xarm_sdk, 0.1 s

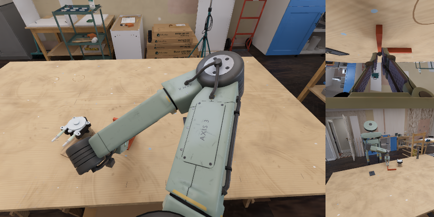R 636 111 56, 75 -25 -61, 32 95 -1, 11. Base. Camera 239 -3 554, 73 -3 -68, -4 -100 0
arm.set_servo_cartesian([636.0, 111.5, 56.4, -179.4, 52.4, 162.0])
arm.set_gripper_position(75)
base.move(0.0, 0.0, 0.0)

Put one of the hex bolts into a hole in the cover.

arm.set_servo_cartesian([638.9, 110.3, 74.5, -179.6, 39.9, 161.9])
arm.set_gripper_position(0)
base.move(0.0, 0.1, 0.0)
